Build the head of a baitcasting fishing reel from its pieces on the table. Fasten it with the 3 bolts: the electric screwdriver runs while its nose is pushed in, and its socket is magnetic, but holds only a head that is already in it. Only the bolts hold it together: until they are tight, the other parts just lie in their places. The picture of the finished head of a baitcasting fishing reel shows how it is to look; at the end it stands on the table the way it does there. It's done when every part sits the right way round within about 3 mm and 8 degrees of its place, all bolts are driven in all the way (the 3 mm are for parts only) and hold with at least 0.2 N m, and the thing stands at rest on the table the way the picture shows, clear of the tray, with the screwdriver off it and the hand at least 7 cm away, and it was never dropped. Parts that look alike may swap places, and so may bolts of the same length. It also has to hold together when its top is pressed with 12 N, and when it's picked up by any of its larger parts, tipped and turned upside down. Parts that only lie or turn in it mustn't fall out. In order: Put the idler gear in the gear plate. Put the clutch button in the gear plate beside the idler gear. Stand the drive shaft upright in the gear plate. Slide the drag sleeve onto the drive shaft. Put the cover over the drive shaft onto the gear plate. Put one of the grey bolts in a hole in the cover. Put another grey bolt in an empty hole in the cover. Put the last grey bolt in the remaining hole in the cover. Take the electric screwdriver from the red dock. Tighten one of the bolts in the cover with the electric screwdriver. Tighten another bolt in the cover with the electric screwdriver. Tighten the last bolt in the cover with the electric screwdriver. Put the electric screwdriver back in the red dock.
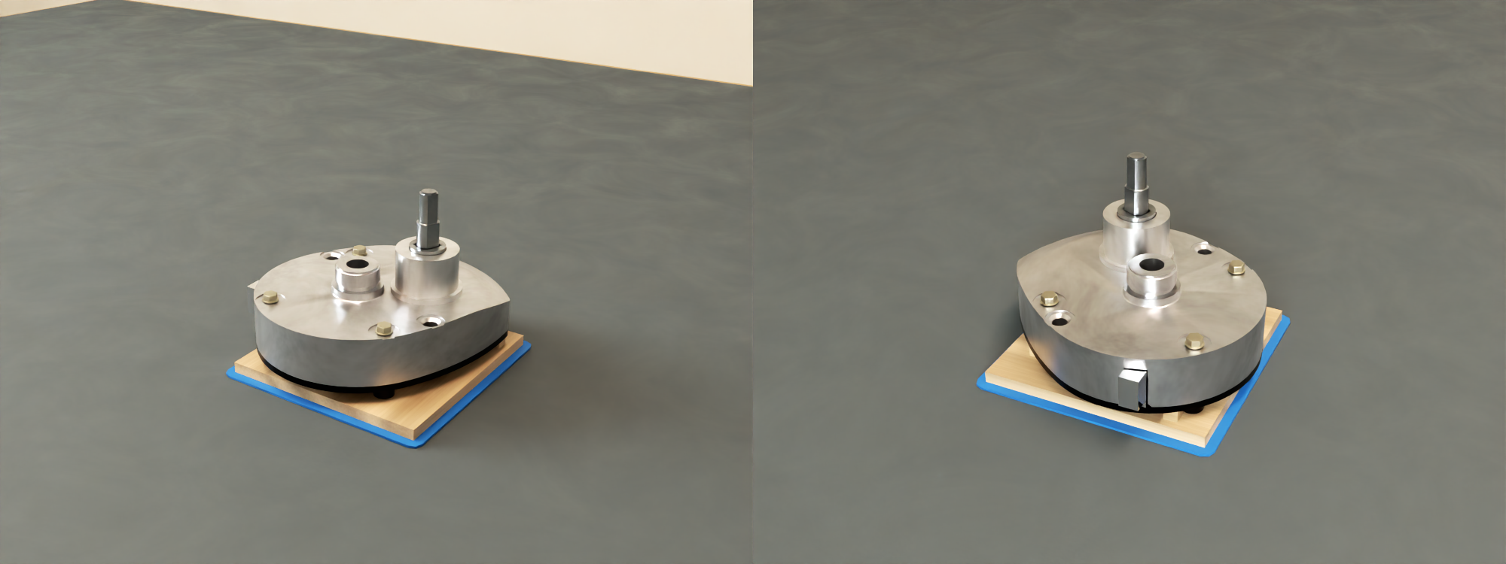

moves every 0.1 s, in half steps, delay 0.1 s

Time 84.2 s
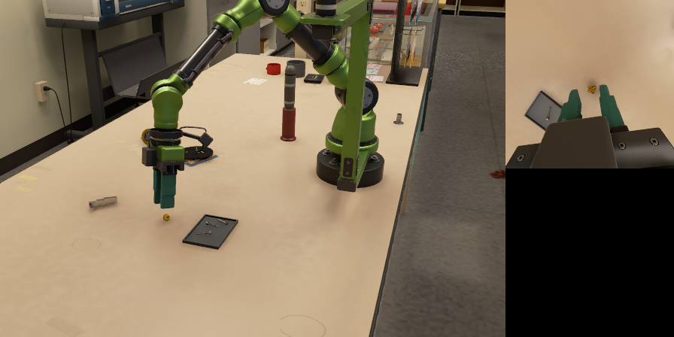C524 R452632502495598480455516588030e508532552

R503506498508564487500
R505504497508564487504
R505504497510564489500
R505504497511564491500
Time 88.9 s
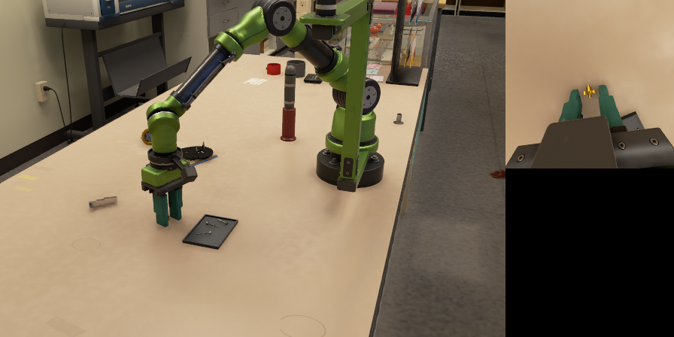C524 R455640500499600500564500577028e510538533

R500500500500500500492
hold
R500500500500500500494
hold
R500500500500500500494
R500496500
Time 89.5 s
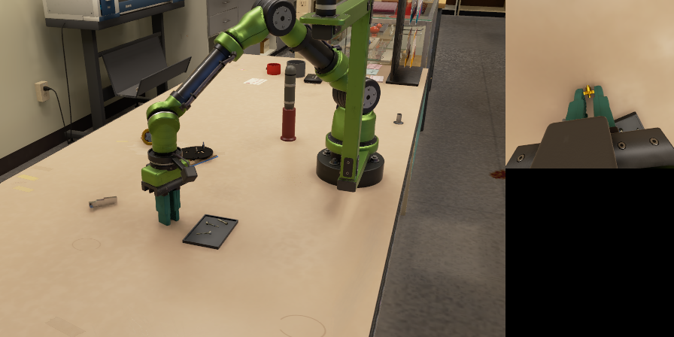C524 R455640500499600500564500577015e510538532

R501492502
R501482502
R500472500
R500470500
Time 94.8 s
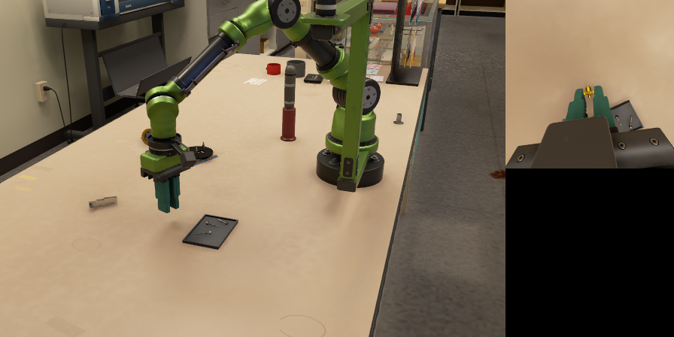C524 R455633501500600498565501576015e512534534

R500500500474516486500
R500502500465522480500
R497500499458526475500
R496498498453528471500
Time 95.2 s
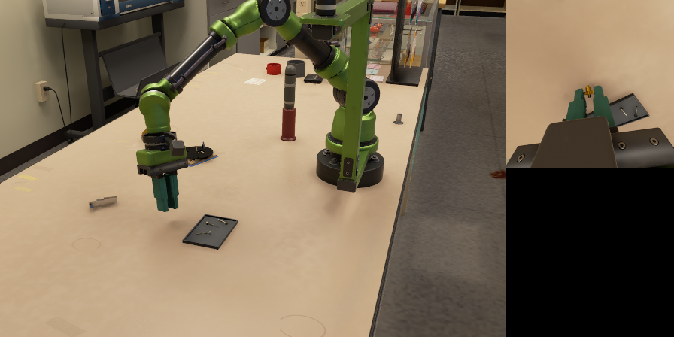C524 R454633501510597476575508565015e508535542

R496496498453526469500
R496496501455524467500
R496496501456524466500
R494500502463520469500
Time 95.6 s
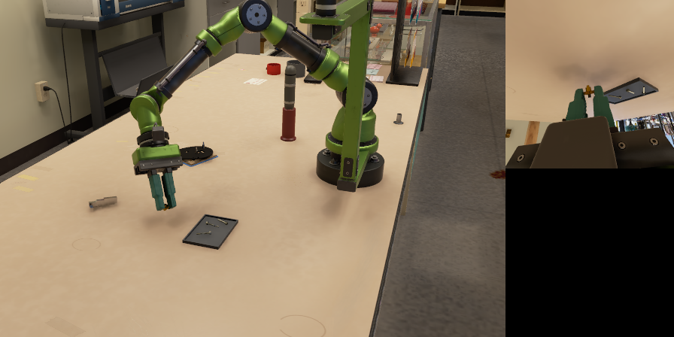C524 R454633500522581445587509548015e499541557

R494508502471514474500
R497512502480510480500
R499514503488506489500
R500514500494502494500
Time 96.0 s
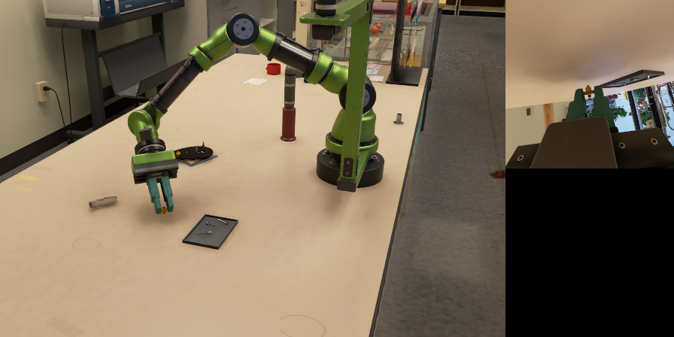C524 R453634501529559425594499535015e493551565

R502512499
R502508499
hold
hold
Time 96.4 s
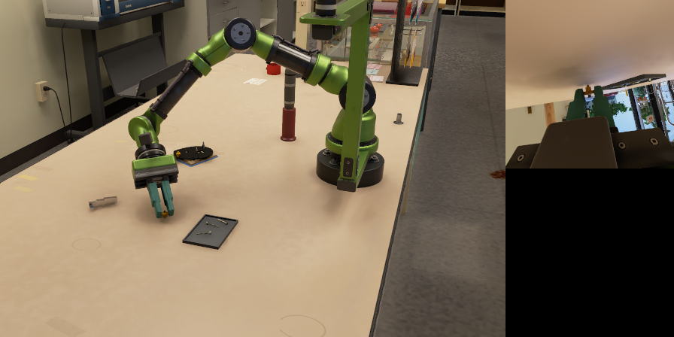C524 R453636501529558424594498535015e492553566

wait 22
R500504500
R500506500
R499506498
R499504498502500499515
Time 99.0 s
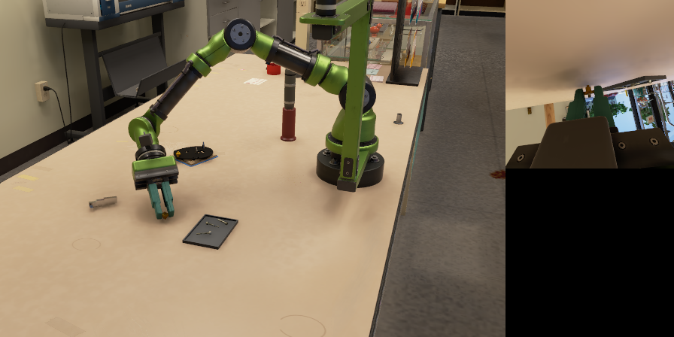C524 R453637501529558424594498535015e491554566

hold
hold
hold
hold
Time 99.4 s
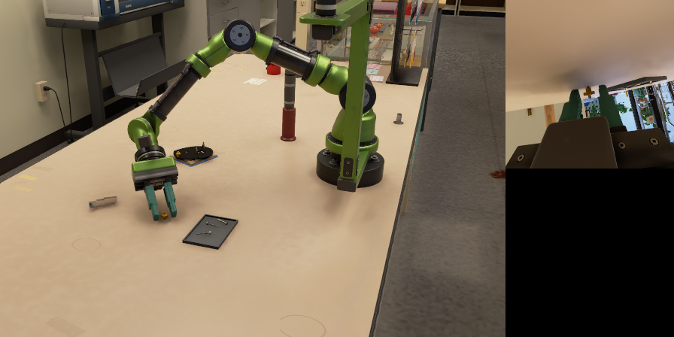C524 R453638501530558424594498535030e491554566

hold
R499496503
R499492506
R495484508
R495476510
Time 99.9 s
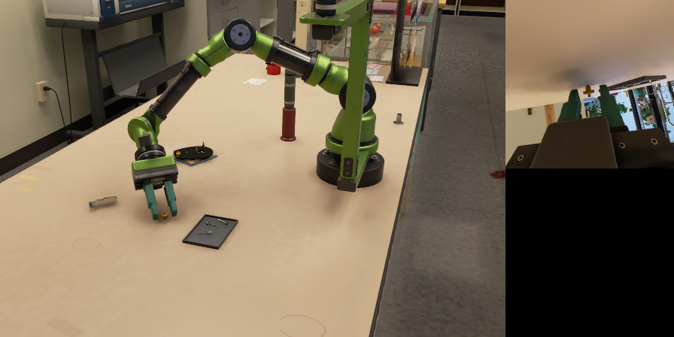C524 R453637501530558424594498535030e492554566

R494472513
R496476512
R497484507
R498492504
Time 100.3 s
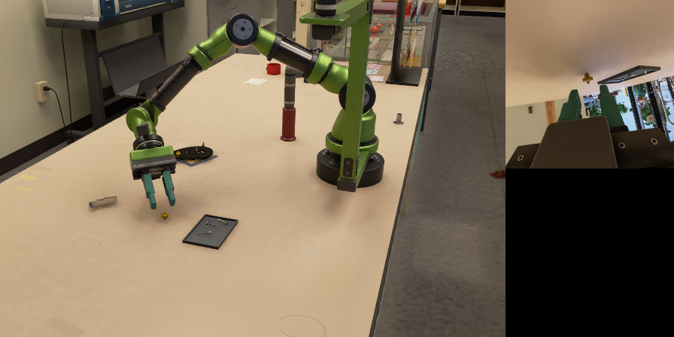C524 R452632504530558424594498535030e493551567

hold
R500500500
hold
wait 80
R500500500504500502500
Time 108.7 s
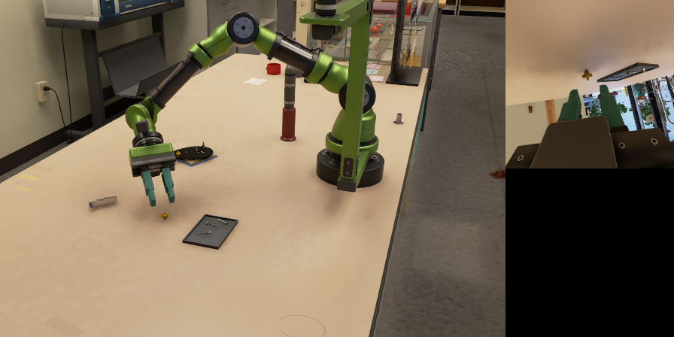C524 R451631504530558424594498535030e493550567

R500502500508500505500
R500504500516500506504
R502504499527502509500
R502506499540502514500
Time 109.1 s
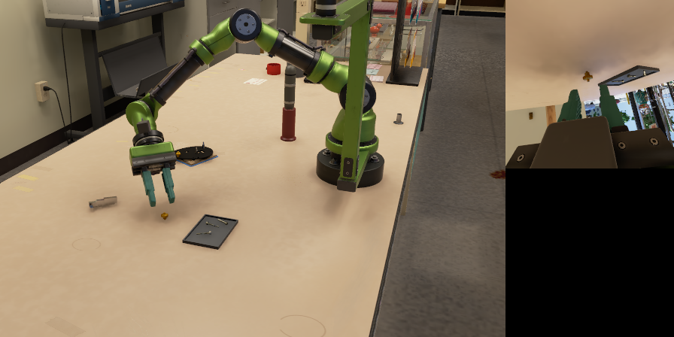C524 R451631504527566430594498534030e495548565

R501508502550500518500
R499508503554500520500
R499506503555502522500
R499502503549502520500
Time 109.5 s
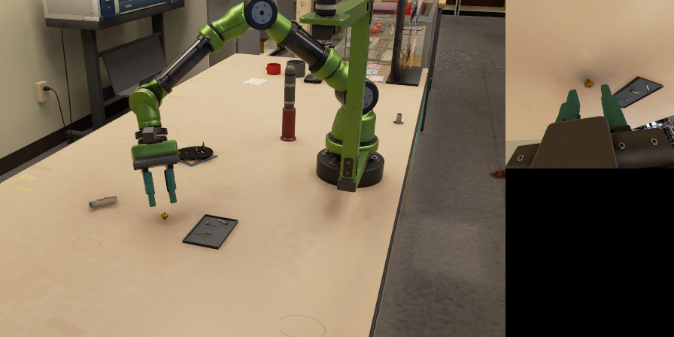C524 R451632504518588455594498533034e502538552

R499500503541502516500
R499502503532502512500
R501500502523500509500
R501500502512500504500
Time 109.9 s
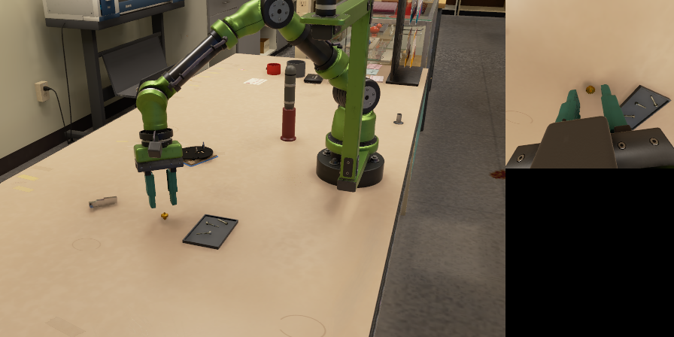C524 R451633505504599487595500531034e509535539

hold
hold
hold
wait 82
R500500500501498502500
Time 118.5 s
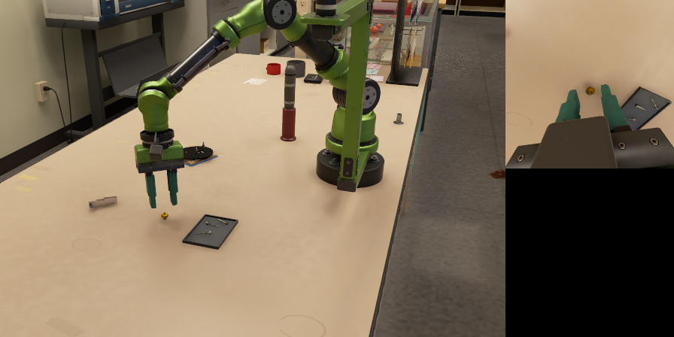C524 R451633505503599490595500531034e510535537

R500500500504492502500
R499500498504482502500
R499500498505466504500
R496500498508456505500
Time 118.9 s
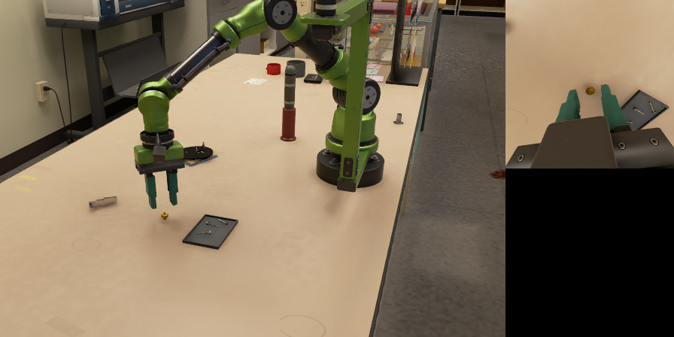C524 R451633505502600493591501541034e510535536

R498502497510456505500
R499504498508462505500
R499506498504474502500
R499510498503488501494
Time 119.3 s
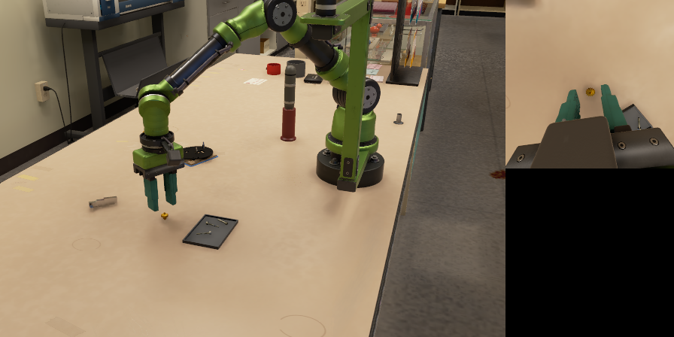C524 R451633504500600499574500567034e510536535

R500512500
R500512500500498500500
R500512500500500500504
R500512500
